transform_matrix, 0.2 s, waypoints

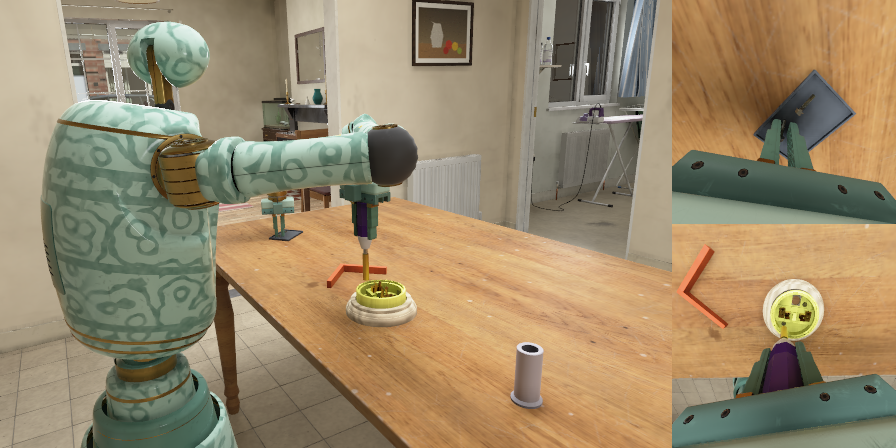R 462 -179 186, 0 0 -100, 20 -98 0, 32. L 539 485 17, 0 0 -100, 92 -40 0, 11. Base. Camera -106 -1048 486, 48 84 -26, 86 -50 -4
right matrix: 0.980 0.197 0.000 0.462 0.197 -0.980 0.002 -0.179 0.001 -0.002 -1.000 0.186; gripper: 0.032
left matrix: 0.399 0.917 -0.003 0.539 0.917 -0.399 -0.001 0.485 -0.002 -0.002 -1.000 0.017; gripper: 0.011
base: 0.000 0.000 0.000

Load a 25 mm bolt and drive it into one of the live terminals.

right matrix: 0.980 0.197 0.000 0.462 0.197 -0.980 0.003 -0.179 0.001 -0.003 -1.000 0.186; gripper: 0.022
left matrix: 0.399 0.917 -0.002 0.539 0.917 -0.399 -0.001 0.484 -0.002 -0.002 -1.000 0.017; gripper: 0.000
